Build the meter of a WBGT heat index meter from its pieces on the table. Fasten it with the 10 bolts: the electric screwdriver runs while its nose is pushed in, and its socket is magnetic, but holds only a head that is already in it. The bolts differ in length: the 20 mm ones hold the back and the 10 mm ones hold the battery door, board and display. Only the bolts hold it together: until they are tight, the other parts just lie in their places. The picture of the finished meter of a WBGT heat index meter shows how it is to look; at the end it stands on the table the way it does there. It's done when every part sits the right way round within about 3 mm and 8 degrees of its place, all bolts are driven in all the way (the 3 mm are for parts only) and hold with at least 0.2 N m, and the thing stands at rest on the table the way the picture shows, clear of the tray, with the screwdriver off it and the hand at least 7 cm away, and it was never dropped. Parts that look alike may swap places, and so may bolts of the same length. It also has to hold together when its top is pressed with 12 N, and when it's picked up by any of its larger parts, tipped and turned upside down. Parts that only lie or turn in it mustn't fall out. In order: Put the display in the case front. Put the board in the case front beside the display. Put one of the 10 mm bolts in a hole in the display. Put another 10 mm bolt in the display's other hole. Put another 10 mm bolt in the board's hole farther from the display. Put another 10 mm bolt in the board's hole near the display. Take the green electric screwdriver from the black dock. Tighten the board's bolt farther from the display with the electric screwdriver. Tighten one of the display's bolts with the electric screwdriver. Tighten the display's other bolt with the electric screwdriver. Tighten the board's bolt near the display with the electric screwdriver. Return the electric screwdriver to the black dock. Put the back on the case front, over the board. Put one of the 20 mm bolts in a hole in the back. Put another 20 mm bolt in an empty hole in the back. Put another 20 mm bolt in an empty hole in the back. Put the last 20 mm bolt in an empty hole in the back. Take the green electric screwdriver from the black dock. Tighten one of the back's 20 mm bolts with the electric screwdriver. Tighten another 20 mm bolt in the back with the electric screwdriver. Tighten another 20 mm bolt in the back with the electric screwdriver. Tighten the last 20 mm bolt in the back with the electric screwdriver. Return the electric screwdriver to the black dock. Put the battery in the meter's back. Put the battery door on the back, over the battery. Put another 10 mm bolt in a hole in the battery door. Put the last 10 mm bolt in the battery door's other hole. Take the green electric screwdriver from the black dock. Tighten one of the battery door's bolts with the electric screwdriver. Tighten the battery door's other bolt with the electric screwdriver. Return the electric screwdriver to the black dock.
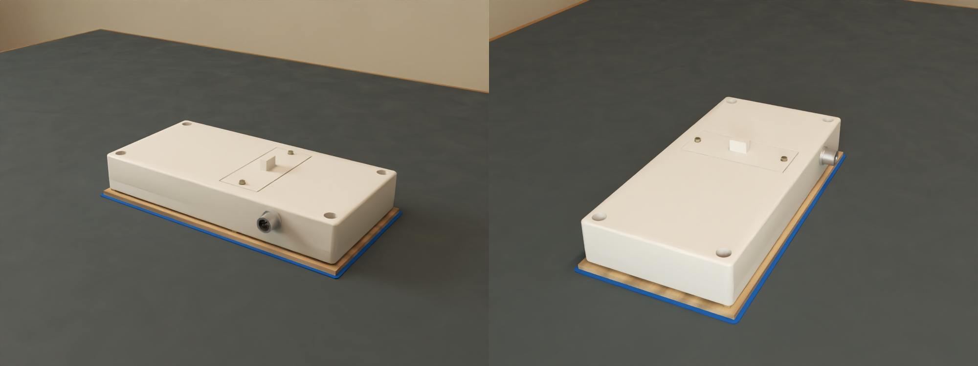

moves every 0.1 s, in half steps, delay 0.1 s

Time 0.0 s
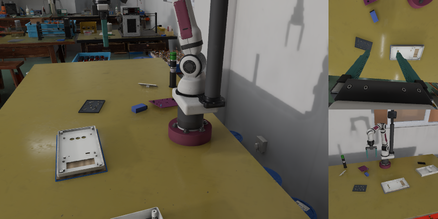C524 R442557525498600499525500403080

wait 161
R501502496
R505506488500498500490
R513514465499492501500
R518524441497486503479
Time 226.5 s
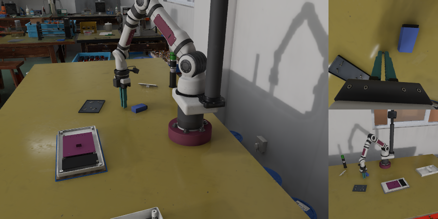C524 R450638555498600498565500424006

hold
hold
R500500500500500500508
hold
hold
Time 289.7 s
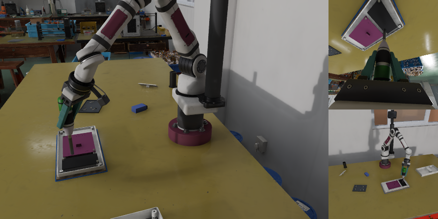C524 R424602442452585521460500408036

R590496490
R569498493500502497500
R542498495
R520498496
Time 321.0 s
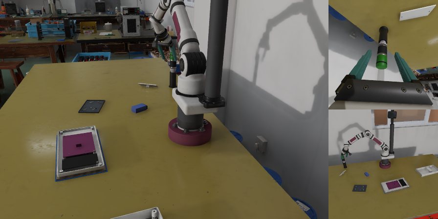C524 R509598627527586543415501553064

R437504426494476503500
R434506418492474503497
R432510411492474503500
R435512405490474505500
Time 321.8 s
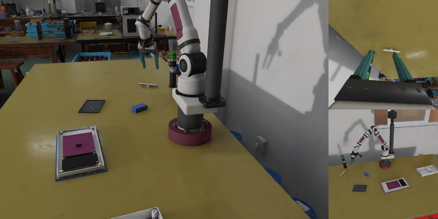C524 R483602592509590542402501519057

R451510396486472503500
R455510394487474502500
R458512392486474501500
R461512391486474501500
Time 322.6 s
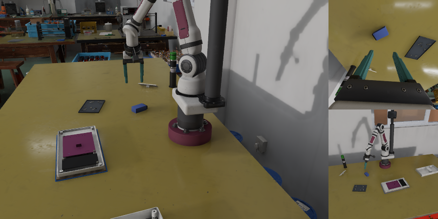C524 R466606549496596528402501481057

R473508387486474498500
R475508385486472498500
R478510385486472498500
R479510386487474496500
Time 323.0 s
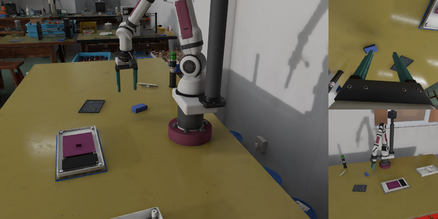C524 R461607526493598520407501462057

R480510385489474498500
R485510383489472498500
R489510384491472498500
R492510387491474498500
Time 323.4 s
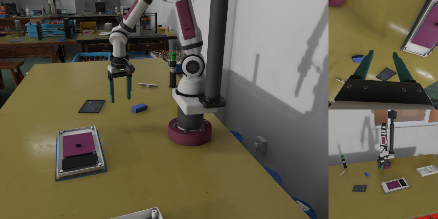C524 R457609503492599514416501445057

R495510387493474499500
R496508386493474499500
R496508386496474499500
R498508387496474499500
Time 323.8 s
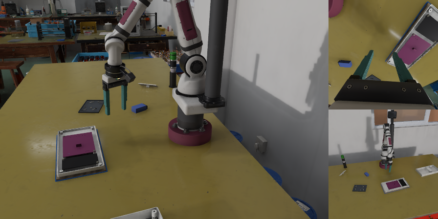C524 R456611480491599511428501431057

R498508387497472500500
R500508387496472502500
R503508387497474503500
R505508388499474504500
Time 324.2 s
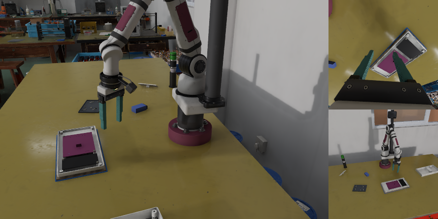C524 R456613457488599509442501419057

R505510388500474506500
R508510388500474506500
R512510386500474506500
R514512386500474506500
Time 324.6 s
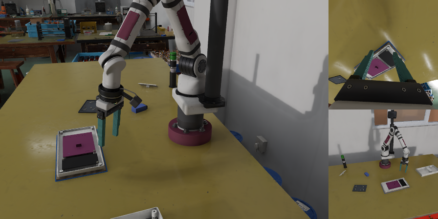C524 R457615435483598509458501409057

R519512387497474506500
R522510387497474506500
R524508387499474507500
R526508388499474507500
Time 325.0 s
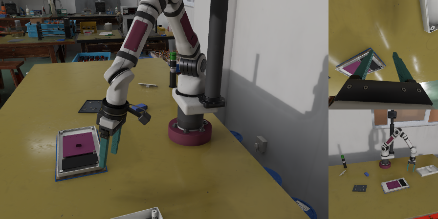C524 R460617412477597507475501403057

R530508390497474506500
R535508391499474504500
R537508391497472506500
R540506391497472506500
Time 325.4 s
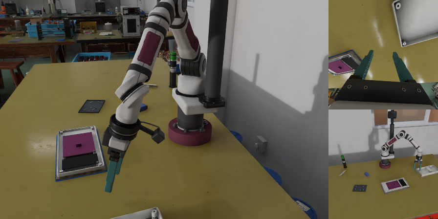C524 R466618389472596504493502400057

R542506392497474506500
R544506392497474506500
R547508392496474504500
R550508397496474504500
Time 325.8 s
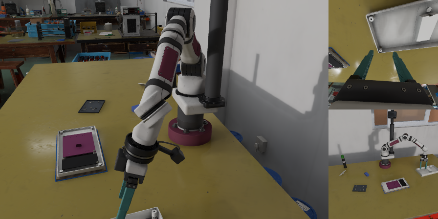C524 R475619368467595498511502401057

R555510401496472504500
R555510410496474504500
R551510420497476503500
R545508433496480502500
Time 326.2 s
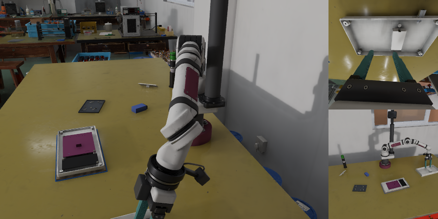C524 R485621349465593492528502404057

R530504455497486500500
R517502475497492500500
R508502488
hold
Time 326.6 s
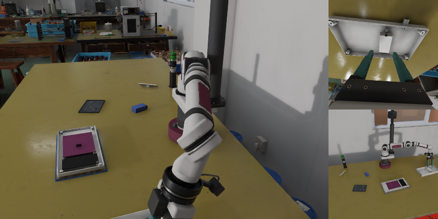C524 R491622341466593488536501407057

hold
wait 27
R500502500
R500508500499500504500
R499518499498500509500
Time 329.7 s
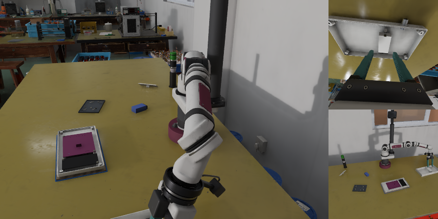C524 R491622340466593487536500407057

R499536499494500516500
R497550497492500520500
R498552496495500514500
R498548496496500507500
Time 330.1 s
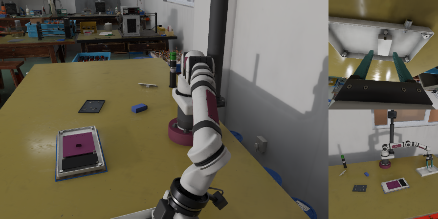C524 R490629340457589484536501407057

R501536499
R501522499
hold
R500504500
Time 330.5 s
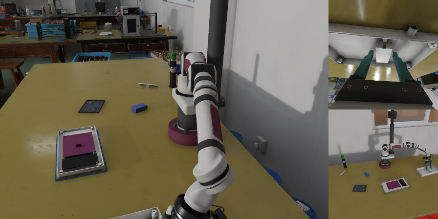C524 R490637339454587483536500407057

R500500500500500500460
R500500500500500500460
R500500500500500500460
hold
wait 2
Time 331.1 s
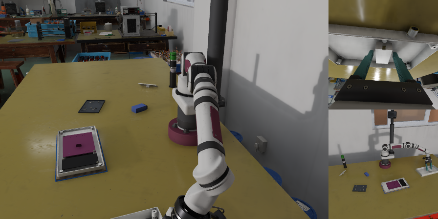C524 R490637339454587483536500407057

hold
R500500500500500500460
R500500500500500500490
R500500500500500500490
R500500500500500500490
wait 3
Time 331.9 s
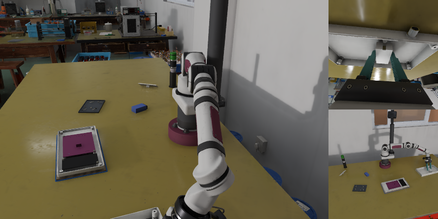C524 R490637339454587483536500407040

hold
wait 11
R500492500
R500482500
R501470501503498500500
